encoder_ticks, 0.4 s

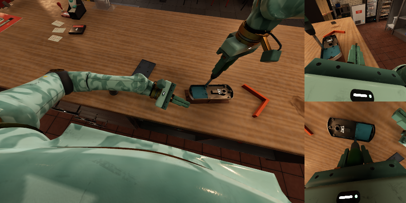R joints 127 39 -115 106 132 -91 52, 503 -181 175, 1 0 -100, -59 81 0, 35. L joints 62 34 -86 111 129 -23 91, 365 -87 88, -13 -97 -19, -92 19 -34, 2. Torso joints 230. Base. Camera 172 14 481, 40 9 -91, 23 -97 0
3492,2488,744,3255,3555,1010,2645,35,2754,2430,1074,3315,3521,1781,3084,2,230,0,0,2048

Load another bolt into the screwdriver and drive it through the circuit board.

3487,2489,743,3255,3551,1013,2643,25,2755,2430,1074,3314,3522,1781,3084,0,230,0,0,2048
